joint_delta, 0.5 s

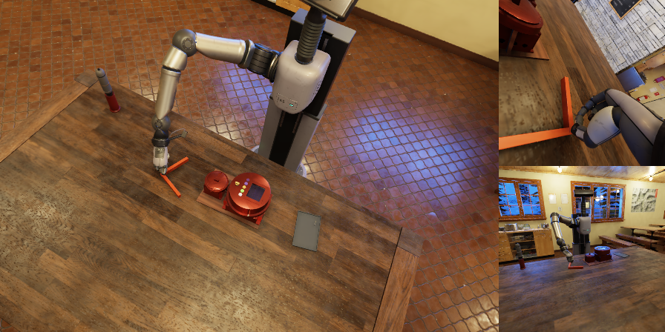R joints 125 50 7 92 21 -10 -91, 523 -305 52, 2 2 -100, 90 44 3, 0, tips 15 34 90, 16 45 91, 5 36 56, -8 35 50. Torso joints 748. Base. Camera 975 199 1168, -49 -17 -85, -48 87 10

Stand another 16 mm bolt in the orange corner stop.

R446520548482498522486500t500502499i500497498m500500500r500500500 B500500500
